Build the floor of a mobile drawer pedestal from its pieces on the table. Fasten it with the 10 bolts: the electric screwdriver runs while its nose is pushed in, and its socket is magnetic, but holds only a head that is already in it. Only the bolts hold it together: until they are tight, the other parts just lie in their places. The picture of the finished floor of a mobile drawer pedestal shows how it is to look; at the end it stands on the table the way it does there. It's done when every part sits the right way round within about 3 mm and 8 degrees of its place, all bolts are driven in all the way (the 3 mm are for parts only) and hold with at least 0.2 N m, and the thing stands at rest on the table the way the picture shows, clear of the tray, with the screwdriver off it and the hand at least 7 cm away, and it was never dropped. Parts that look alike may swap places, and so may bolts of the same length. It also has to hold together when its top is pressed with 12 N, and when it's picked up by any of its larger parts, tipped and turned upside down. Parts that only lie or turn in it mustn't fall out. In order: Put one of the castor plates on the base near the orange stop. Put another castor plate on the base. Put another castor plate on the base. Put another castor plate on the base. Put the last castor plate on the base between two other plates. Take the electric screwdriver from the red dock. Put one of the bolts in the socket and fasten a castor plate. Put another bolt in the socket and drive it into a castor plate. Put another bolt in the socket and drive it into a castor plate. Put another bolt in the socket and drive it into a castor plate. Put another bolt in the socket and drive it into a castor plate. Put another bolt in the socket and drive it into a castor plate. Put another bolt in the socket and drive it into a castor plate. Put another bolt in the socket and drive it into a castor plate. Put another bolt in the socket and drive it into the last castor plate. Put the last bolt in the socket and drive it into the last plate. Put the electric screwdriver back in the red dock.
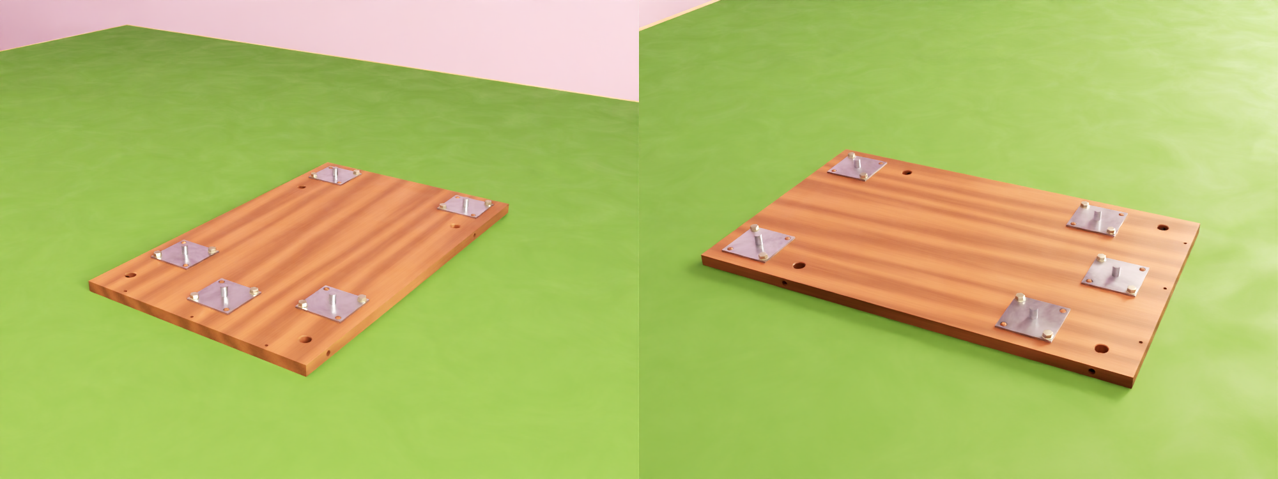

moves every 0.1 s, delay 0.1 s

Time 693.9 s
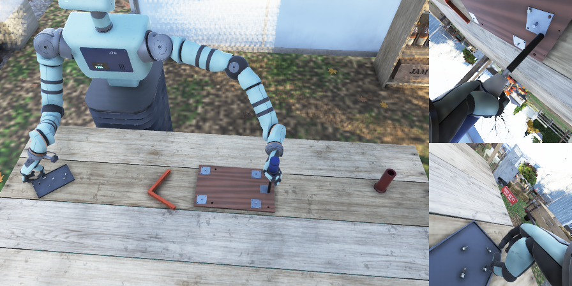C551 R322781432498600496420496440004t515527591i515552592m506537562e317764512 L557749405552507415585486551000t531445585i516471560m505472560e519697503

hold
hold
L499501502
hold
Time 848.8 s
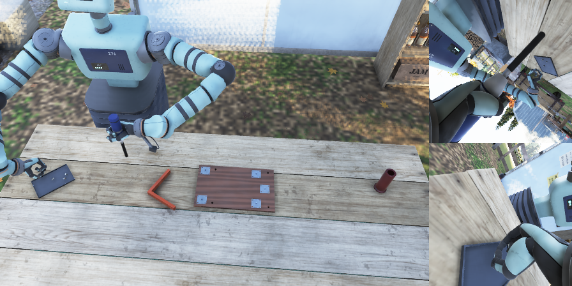C551 R324779434534594494526496596000t515533590i516543592m506537556e286718483 L402720433418506443556488418000t530445586i516470560m505472560e506687482

R512486502497510492500
R516486503498513494500t500503499 L500498501500500499500
R520488503499515496500 Li502493484m500491488
R522490502500517498500
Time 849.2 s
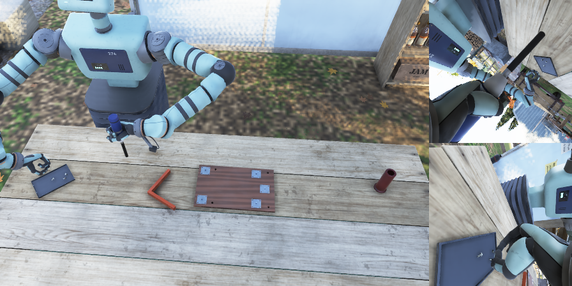C551 R331773434542589484542497591000t515533590i516543592m506537556e281719488 L402720433418506443556487418000t530445586i516470560m505472560e506687481

R524492502500518499500
R525494503500518500500e495501505
R526495503500518499500 L500498502t498492495
R526495502500518499500
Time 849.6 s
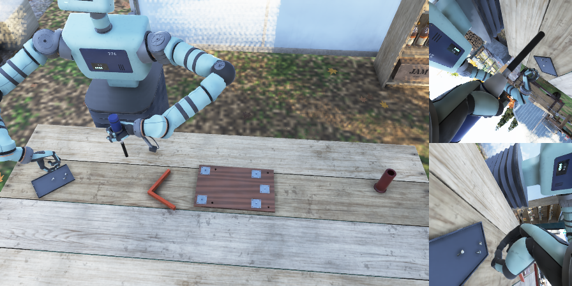C551 R341771435536589473565497576000t515533591i516543592m506537556e278719492 L402720433418506443556487418000t530445586i517470560m505472560e506687481

R526495502500518499500 Lm499491488
R525496503499518499500
R525497503498517499500
R523497503497516499500
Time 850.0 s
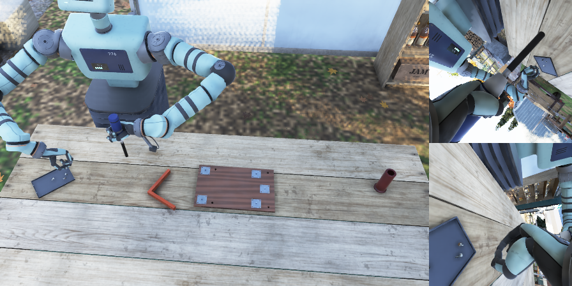C551 R352769435528589463583496555000t515533591i516543592m506537556e277721493 L402720433418506443556487418000t531445586i517470560m504472560e506687481

R521497502497515499500
R520497503496514498500
R518498504495512498500
R516497504494511498500
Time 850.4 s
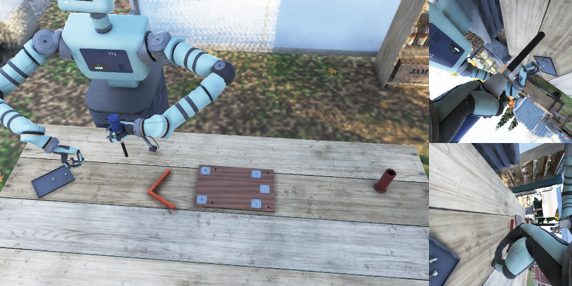C551 R361769436520586453594497535000t515533590i516543592m506537556e278721493 L402720433418506443556487418000t531445586i517470560m504472560e506687481

R515497503493510498500i501497498
R515498503493509498500 Li501493483
R515498503492509498500 Lt498493495m500491488
R514497502491509498500
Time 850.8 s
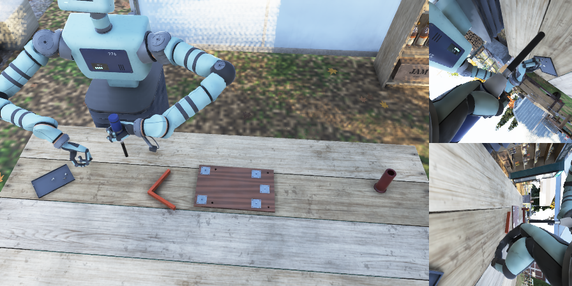C551 R368768437514579441598497519000t515533590i516543592m506537556e281728494 L402720433418506443556487418000t531445586i516470560m504472560e506687481

R515497502491508499500
R517499502490508499500
R518499501488508499500
R519498502487507499500
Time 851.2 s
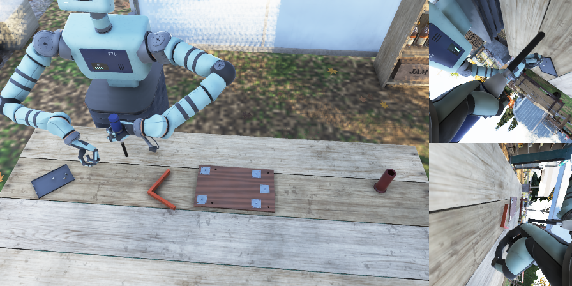C551 R375768437508571430600497509000t515534590i517543592m506537556e286737496 L402720433418506443556487418000t531445585i516470560m504472560e506687481

R521497503486507499500 Lm501491488
R522498503485505500500
R522499502484504501500
R523499503484503501500
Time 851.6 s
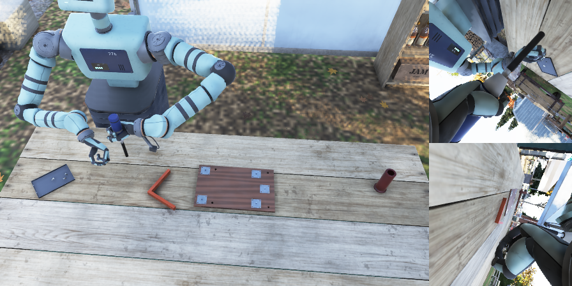C551 R384767436502555416600497501000t515534590i517543591m506537556e297751501 L402720433418506443556487418000t531445585i516470560m505472560e506687481

R524498504484501500500
R525497504485500500500 Lt498493496
R526496505486500501500 Lm500491488
R526495504487500501500
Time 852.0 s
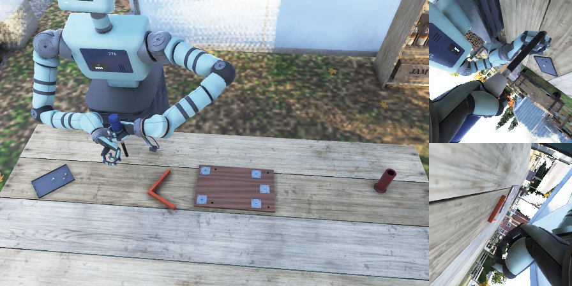C551 R395765436500534406600498499000t515534590i517542591m506537556e309760507 L402720433418506443556487418000t531445585i516470560m505472560e506687481

R524495504490500501500
R520494503493500500500 Lm499491488
R516492502495500500500
R512491502497500500500
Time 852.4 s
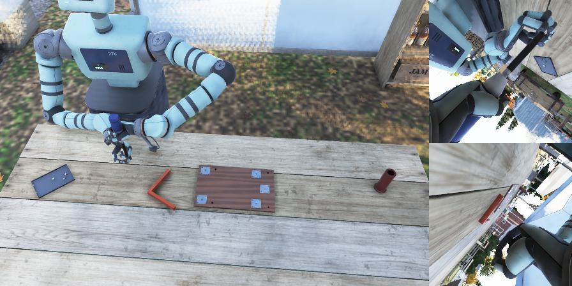C551 R405763437499521402600498499000t515534590i517542591m506537556e320764509 L403720433418506443556488418000t531445585i516470560m505472560e506687481

R508492501
R504494501499499500500
R501495501
R499496501500500500500
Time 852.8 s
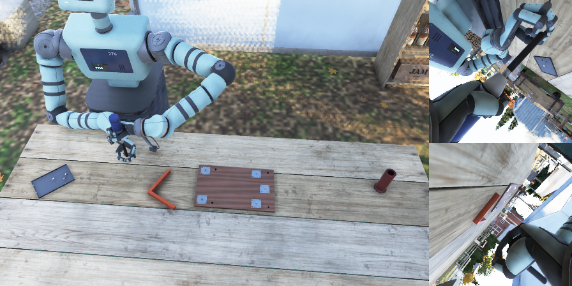C551 R409760437500519402600499499000t515534590i517542591m506537556e324764508 L403720433418506443556488418000t531445585i516470560m504472560e506687481

hold
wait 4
Ri500498499
Rm500500501 Lm500491487
hold
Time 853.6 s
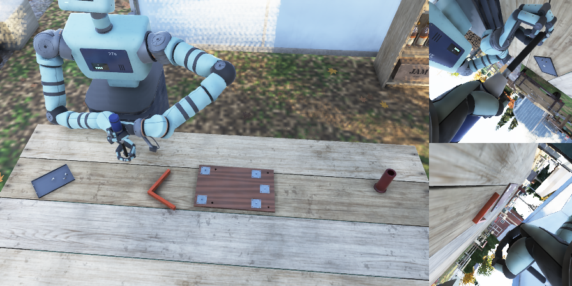C551 R409760437499519402600499499000t515534590i517542591m506537556e324764508 L403720433418506443556488418000t531445585i516470560m504472560e506687481

hold
Rm500500501
Lm501491488
hold
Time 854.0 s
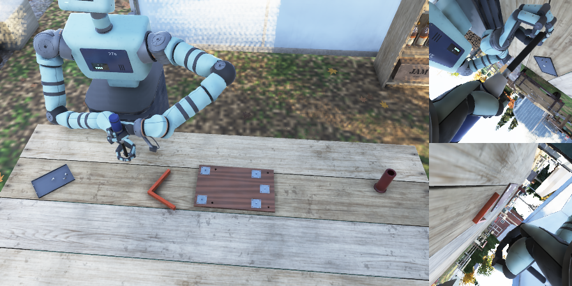C551 R409760437499519402600499499000t515534590i516542591m506537557e324764508 L403720433418506443556488418000t531445585i516470560m504472560e506687481

Rm500500501
hold
hold
Li501493484m500491488
hold
Rt500501499
Ri500499499 Lm499491488
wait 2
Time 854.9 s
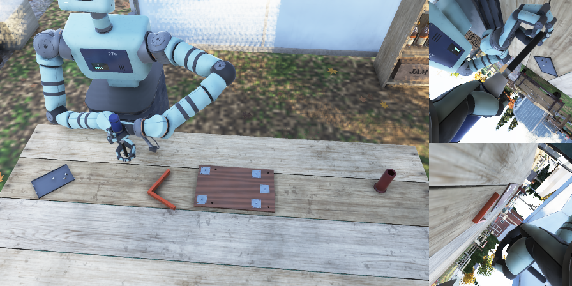C551 R409760437499519402600499499000t514534590i516542591m506537558e324764508 L403720433418506443556488418000t531445585i516470560m505472560e506687481

hold
hold
hold
hold
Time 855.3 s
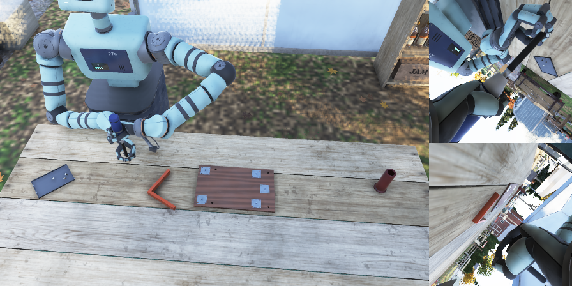C551 R409760437499519402600499499000t514534590i516543591m506537558e324764508 L403720433418506443556488418000t531445585i516470560m505472560e506687481

hold
hold
Lm500491488
hold
hold
hold
hold
hold
hold
Lm501491488
hold
hold
hold
hold
Lm500491488
hold
hold
hold
Lm499491488
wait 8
Lm500491488
hold
hold
hold
hold
hold
hold
Lm501491488
hold
hold
hold
R500498501500501499500
R503496503499507496500e515505510
R506494505497512493500 Lm500491488
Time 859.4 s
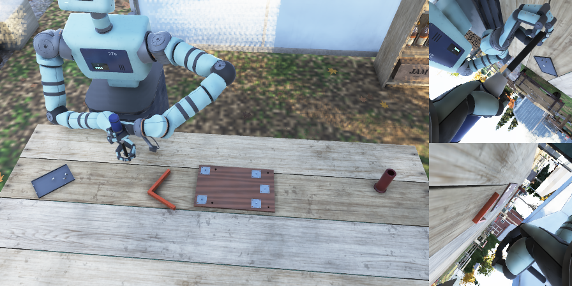C551 R409760437499519402600498498000t514534590i516543591m506537558e324764508 L403720433418506443556488418000t531445585i516470560m505472560e506687481

R507494505497512492500
R506494505498510494500 Lm499491488
R502495503499505497500
R499496502
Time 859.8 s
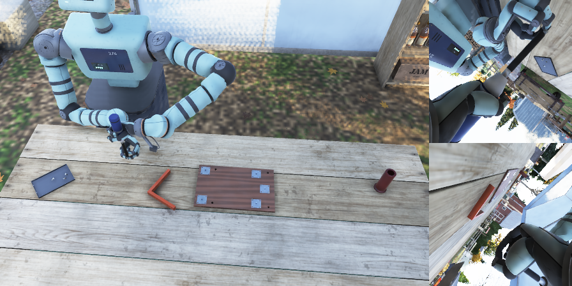C551 R411758439484517403598488482000t514534590i516543591m506537558e336768516 L403720433418506443556488418000t531445585i516470560m505472560e506687481

hold
R499497501
R499497500
R500497499
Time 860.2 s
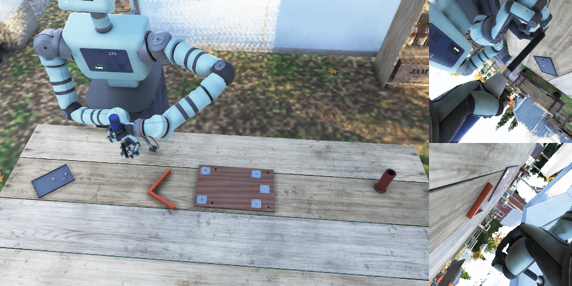C551 R411757439483517403597487481000t514534590i516543591m506537558e337768517 L402720433418506443556487418000t531445585i516470560m504472560e506687481

R500498500
R500498502 Lt497493496
R500498503 Li502493483
R500498503
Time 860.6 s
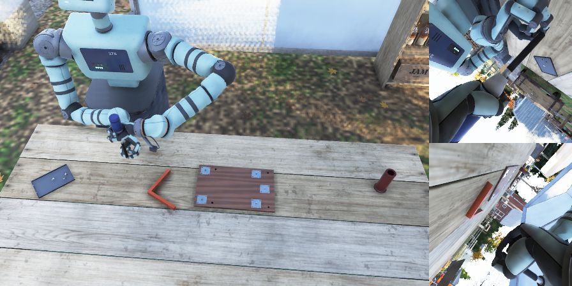C551 R412757439483517403597487481000t514534590i516543591m506537558e337768517 L403720433418506443556488418000t531445586i516470560m504472560e506687481

R499497503
Lm500491488
R498498501
R497498501
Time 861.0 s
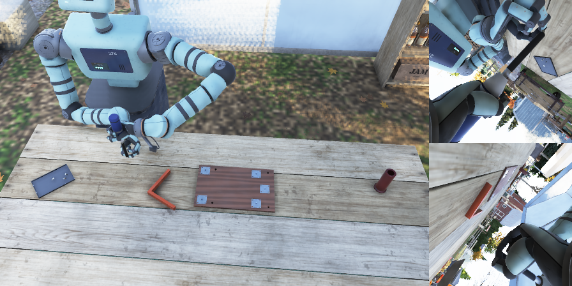C551 R412757439483517403597487481000t514534590i516543591m506537558e337768517 L403720433418506443556488418000t530445586i517470560m504472560e506687481

R497498500
Li501493483
R498498499
R499498499
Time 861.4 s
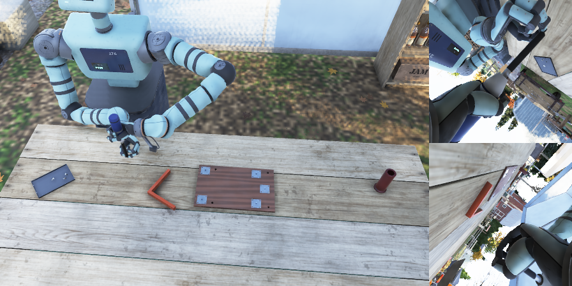C551 R411757439483517403597487481000t514534590i516543591m506537558e336768517 L403720433418506443556488418000t530445586i517470560m504472560e506687481

R500498500 Lm501491488
hold
R499497502
Lt498492495
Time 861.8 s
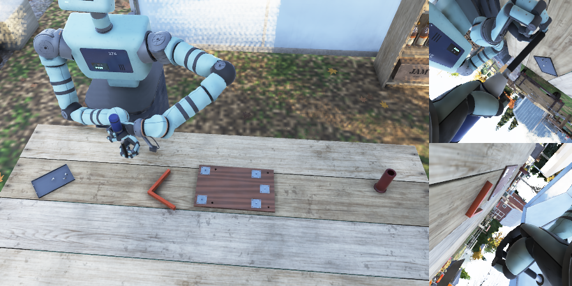C551 R411757438483517403597487481000t514534590i516543591m506537558e336768516 L403720433418506443556487418000t530445586i516470560m505472560e506687481

R499497502
hold
R499500501 Lm500491488
R499503501
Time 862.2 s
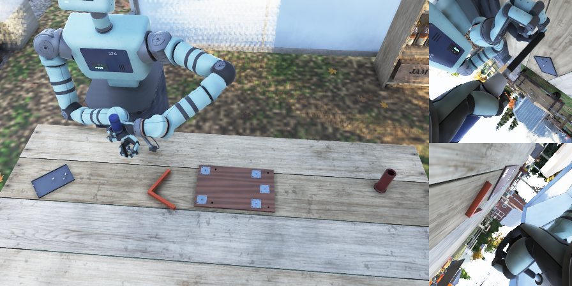C551 R411756439483517403597487481000t515534590i516543591m506537558e337768517 L402720433418506443556487418000t530445586i516470560m505472560e506687481

R499504501
R498505501
R495505498 Lm499491488
R492504496
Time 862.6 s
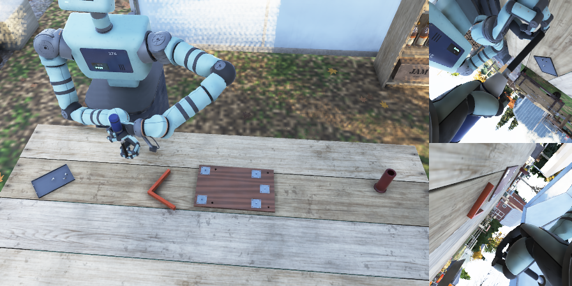C551 R411758439483517403597487481000t514534590i516543591m506537558e336768517 L403720433418506443556488418000t530445586i516470560m505472560e506687481

R494502498
hold
Lt498493495
R499498501
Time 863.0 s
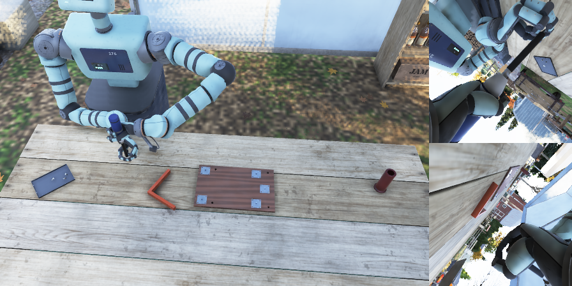C551 R409760437483517403597487481000t514534590i516543591m506537558e334768517 L402720433418506443556488418000t530445586i516470560m504472560e506687481

hold
hold
hold
hold
Lm500491488
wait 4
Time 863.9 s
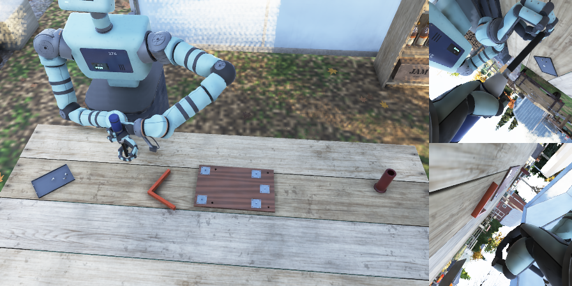C551 R409760437483517403597487481000t514534590i516543591m506537558e334768517 L403720433418506443556488418000t530445585i516470560m504472560e506687481

Lm501491488
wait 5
Lm500491488
hold
hold
Lm499491488
hold
hold
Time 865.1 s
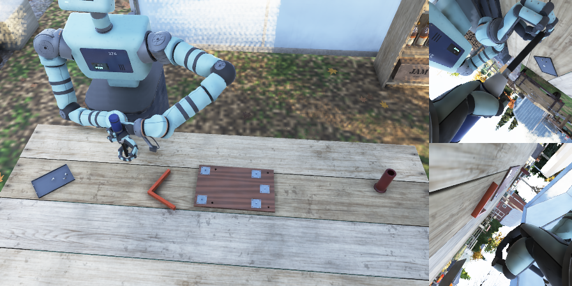C551 R409760437483517403597487481000t514534590i516543591m506537558e334768517 L403720433418506443556488418000t531445585i516470560m505472560e506687481

hold
hold
hold
hold
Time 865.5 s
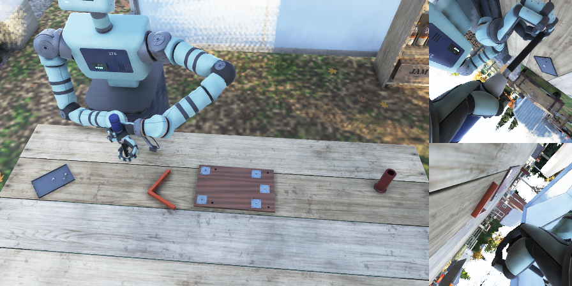C551 R409760437483517403597487481000t514534590i516543591m506537558e334768517 L403720433418506443556488418000t531445585i516470560m504472560e506687481

hold
hold
hold
hold
Li501493484
Lm500491488
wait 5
Lm501491488
hold
hold
hold
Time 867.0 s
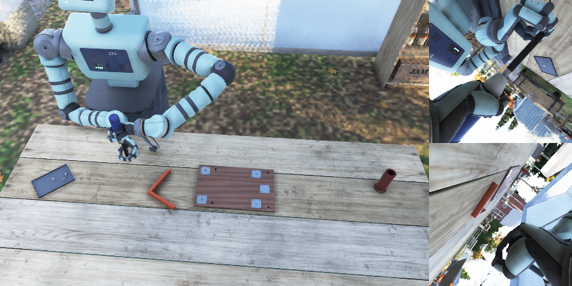C551 R409760437483517403597487481000t514534590i516543591m506537558e334768517 L403720433418506443556488418000t531445585i516470560m505472560e506687481

hold
hold
Lt498493496
Lm499491487
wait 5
R499499501 L500498501
R494502501502500502500t500499500i500501500m500500501 L504496500
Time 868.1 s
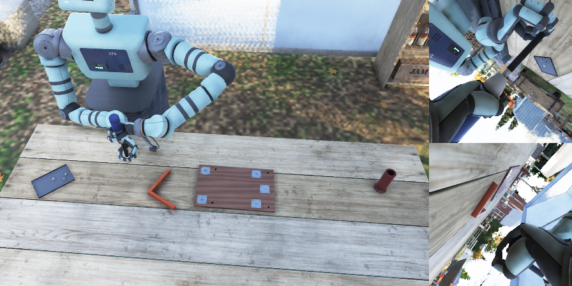C551 R409760437483517403597487481000t514534590i516543591m506537558e334768517 L403720433418506443556488418000t531445586i516470560m504472560e506687481

R487505501505500505500t500496500i499506500m500500502 L510494497
R477505500511500505500t500494501i499509501 L519494493500499500500m500491488e504494506
R469504499517499504500t500494501m500500502 L528495489500498500500
R464502498522496501500m500500502e472494489 L535495487500496500500
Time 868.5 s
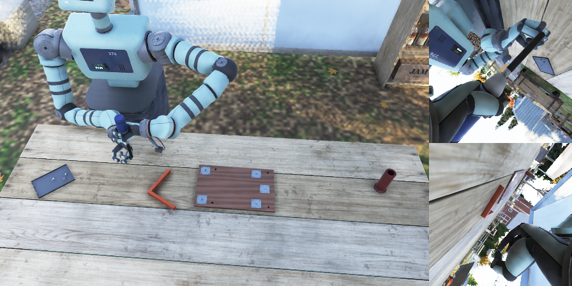C551 R401763437482528406598496480001t514530590i515549592m506536560e330768517 L410718431419506442557488419000t531445586i516470560m504472560e507685483

R462499497524493497500 L538496487500494500500
R463497498522487497500 L538498486500492499500
R464497499519480498500 L537501486501491499500i502493483
R463497499513475500500 L536504487500491500500
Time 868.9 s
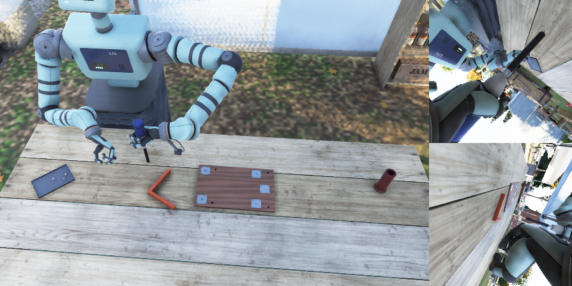C551 R386764437498558418600498496005t514527591i515552592m506536562e314763511 L427718423425506434565488425000t531445586i516470560m504472560e512683490

R460497497508471500500e429444477 L537508488500491500500
R460498497504470500500 L537512489500491499500
R460498496502470500500e455445488 L536515489500491499500
R461498494503471501500 L535516488500490500500m501491488
